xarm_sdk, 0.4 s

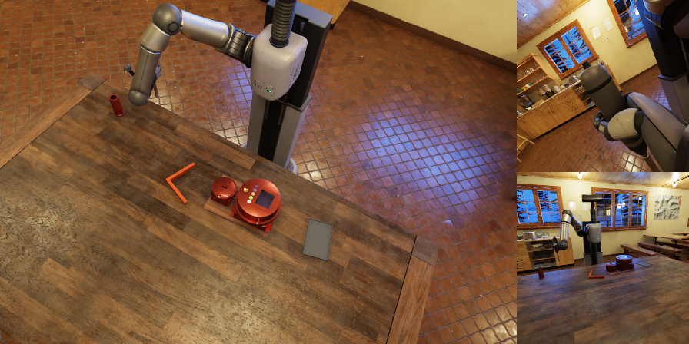R 236 -465 253, -47 -86 -17, -88 48 -2, 0, tips 14 40 101, 17 47 104, 3 48 104, -11 45 101. Base. Camera 973 336 1168, -50 -17 -85, -48 87 10
arm.set_servo_cartesian([236.2, -465.2, 253.3, -173.5, -79.9, -125.2])
arm.set_gripper_position(0)
arm.move_thumb(14.0, 40.0, 101.0)
arm.move_index(17.2, 46.8, 104.2)
arm.move_middle(3.2, 47.6, 103.6)
arm.move_ring(-10.7, 45.4, 101.5)
base.move(0.0, 0.0, 0.0)

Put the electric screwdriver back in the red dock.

arm.set_servo_cartesian([288.9, -534.5, 261.1, -177.4, -79.7, -102.3])
arm.move_thumb(19.9, 44.8, 99.3)
arm.move_index(16.7, 38.7, 101.1)
arm.move_middle(3.3, 46.8, 103.7)
arm.move_ring(-10.9, 45.1, 101.4)
